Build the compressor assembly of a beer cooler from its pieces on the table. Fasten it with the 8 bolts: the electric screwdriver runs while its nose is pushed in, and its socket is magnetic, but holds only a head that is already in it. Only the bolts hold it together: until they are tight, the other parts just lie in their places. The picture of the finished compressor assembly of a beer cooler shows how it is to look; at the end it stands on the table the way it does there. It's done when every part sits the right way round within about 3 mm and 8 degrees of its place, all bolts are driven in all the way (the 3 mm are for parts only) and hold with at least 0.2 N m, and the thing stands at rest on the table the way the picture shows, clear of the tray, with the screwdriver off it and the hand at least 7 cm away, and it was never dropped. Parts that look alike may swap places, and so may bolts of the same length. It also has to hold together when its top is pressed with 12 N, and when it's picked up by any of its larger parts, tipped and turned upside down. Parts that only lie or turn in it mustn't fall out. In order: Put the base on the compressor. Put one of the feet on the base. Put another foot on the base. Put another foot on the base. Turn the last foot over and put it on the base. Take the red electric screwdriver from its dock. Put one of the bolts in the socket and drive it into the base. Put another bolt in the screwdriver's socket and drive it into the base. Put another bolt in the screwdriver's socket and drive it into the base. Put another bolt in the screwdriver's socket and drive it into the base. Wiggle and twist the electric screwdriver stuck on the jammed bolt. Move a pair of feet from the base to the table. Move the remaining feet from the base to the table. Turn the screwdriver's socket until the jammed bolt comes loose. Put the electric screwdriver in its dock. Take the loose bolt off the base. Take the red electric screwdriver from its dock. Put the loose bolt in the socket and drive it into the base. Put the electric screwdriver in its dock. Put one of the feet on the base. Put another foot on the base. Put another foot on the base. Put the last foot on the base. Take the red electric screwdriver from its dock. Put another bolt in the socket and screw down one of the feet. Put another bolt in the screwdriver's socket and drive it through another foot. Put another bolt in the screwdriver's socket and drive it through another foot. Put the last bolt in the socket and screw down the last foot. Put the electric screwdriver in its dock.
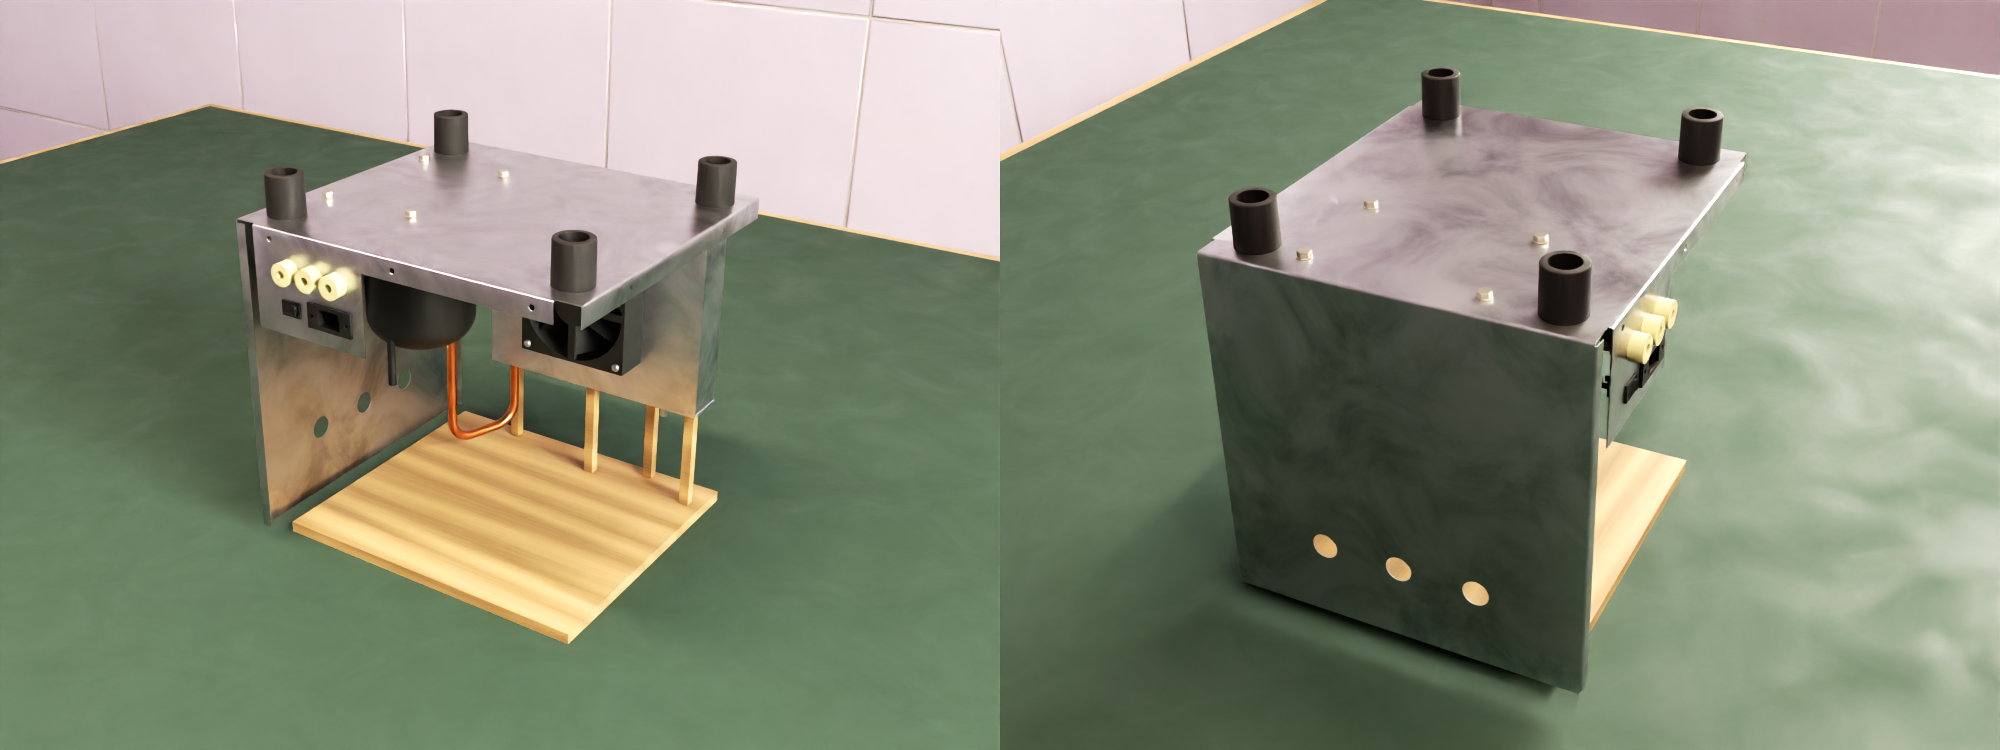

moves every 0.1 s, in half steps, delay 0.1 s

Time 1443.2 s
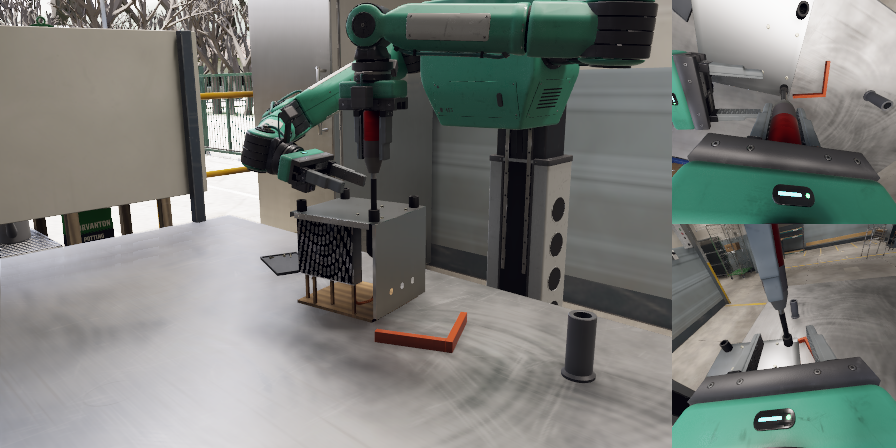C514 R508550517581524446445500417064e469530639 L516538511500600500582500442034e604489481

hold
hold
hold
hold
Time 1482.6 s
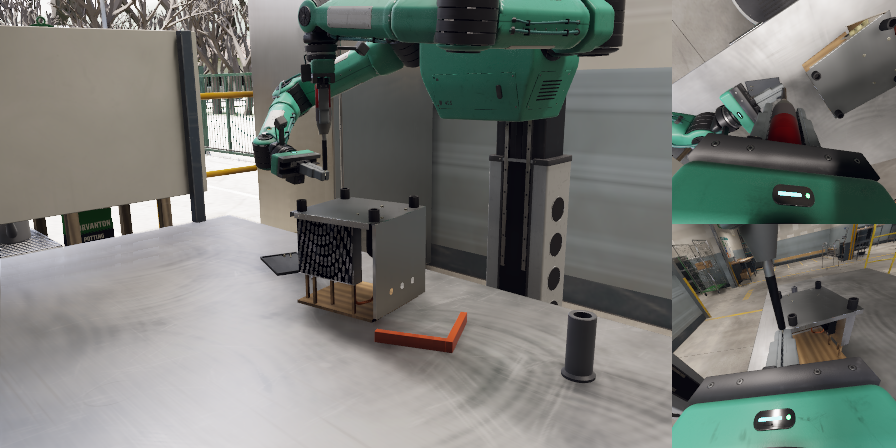C514 R494557582565518426425500434001e470517710 L494527582501600500501500400034e557481514

L501496501501538501500
L503496500500536503500
L504496502500518503500
L503496500501494501500
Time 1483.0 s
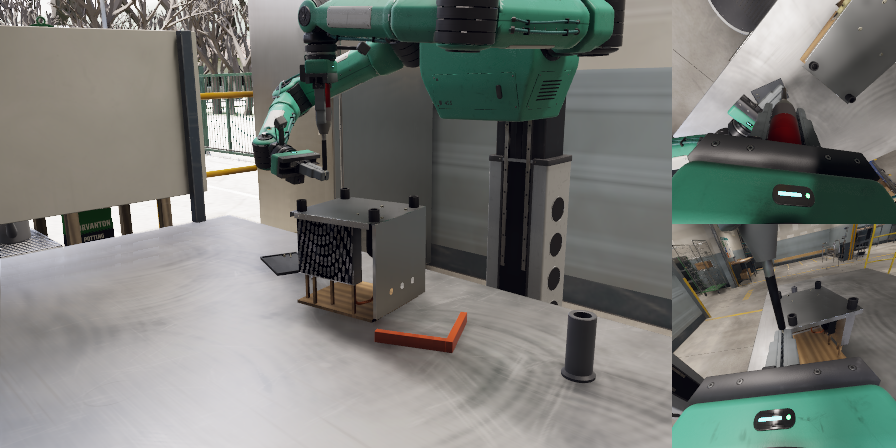C514 R494557582565518426425500434001e470517710 L494527582500600500478500402034e557481514

L503496500501478501500
L503496500501470501500
L503494500501478501500
L503494500501490501500
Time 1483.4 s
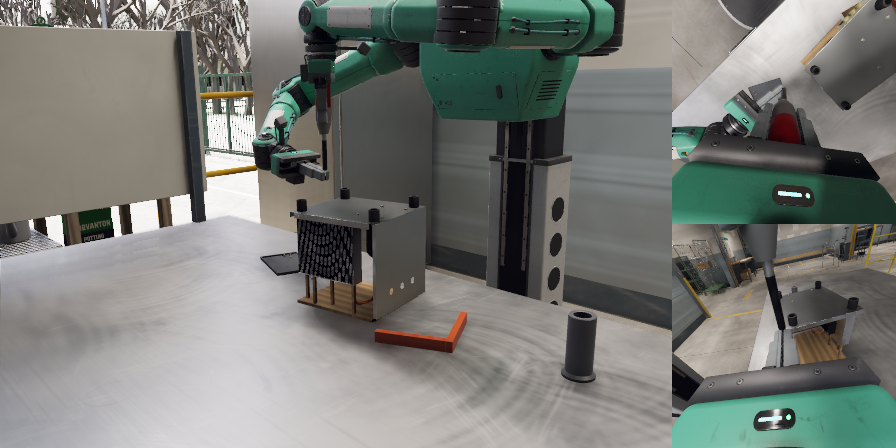C514 R494557582565518426425500433001e470517710 L494527582501600500495500400034e557481514

hold
L504494502
hold
hold
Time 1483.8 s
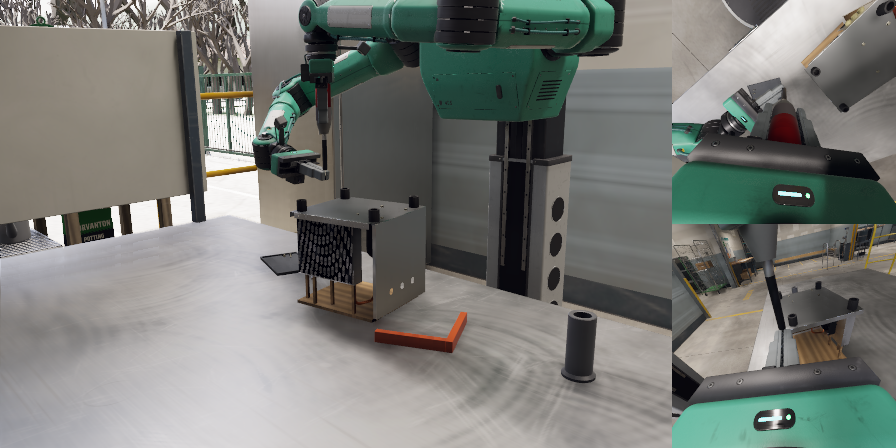C514 R494556582566517427425500433001e470517710 L494527582500600500496500400034e557481514

L501494501
hold
hold
hold
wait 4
